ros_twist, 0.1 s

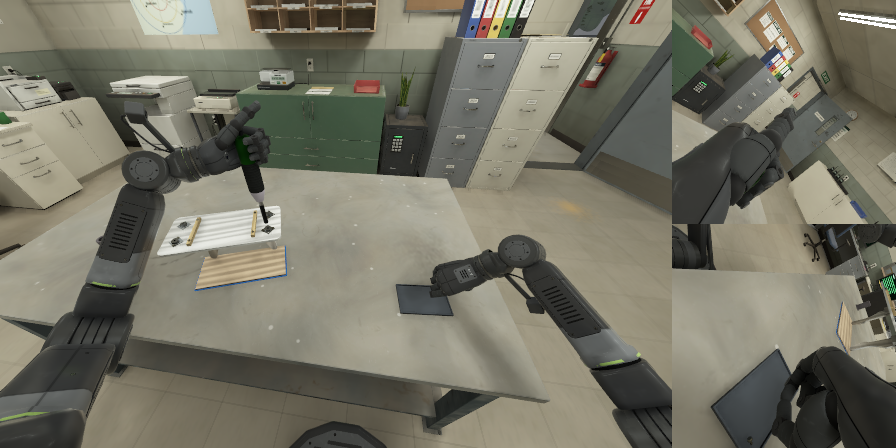R 485 -229 824, 33 6 -94, -35 93 -6, 0, tips 18 41 106, 19 54 107, 6 44 68, -10 41 61, -21 40 55. L 521 191 1210, -6 -100 3, -99 6 -11, 0, tips 65 -95 80, 22 -36 71, 5 -37 74, -11 -34 73, -29 -44 76. Base. Head 7 38. Camera 105 12 1375, 75 10 -65, 13 -99 -1

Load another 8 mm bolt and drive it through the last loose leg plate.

right_twist: {linear: {x: -0.007, y: 0.024, z: 0.055}, angular: {x: 0.17, y: -0.42, z: -0.86}}
right_gripper: {position: 0.000}
right_thumb: {thumb_x: 0.000, thumb_y: 0.000, thumb_z: 0.000}
right_index: {index_x: 0.000, index_y: 0.000, index_z: 0.000}
right_middle: {middle_x: 0.000, middle_y: 0.000, middle_z: 0.000}
right_ring: {ring_x: 0.000, ring_y: 0.000, ring_z: 0.000}
right_little: {little_x: 0.000, little_y: 0.000, little_z: 0.000}
left_twist: {linear: {x: -0.031, y: -0.226, z: 0.002}, angular: {x: -0.07, y: -0.08, z: -0.10}}
left_gripper: {position: 0.001}
left_thumb: {thumb_x: 0.000, thumb_y: 0.000, thumb_z: 0.000}
left_index: {index_x: 0.000, index_y: 0.000, index_z: 0.000}
left_middle: {middle_x: 0.000, middle_y: 0.000, middle_z: 0.000}
left_ring: {ring_x: 0.000, ring_y: 0.000, ring_z: 0.000}
left_little: {little_x: 0.000, little_y: 0.000, little_z: 0.000}
cmd_vel: {linear: {x: 0.000, y: 0.000}, angular: {z: 0.00}}
head: {pan: 0.00, tilt: 0.00}
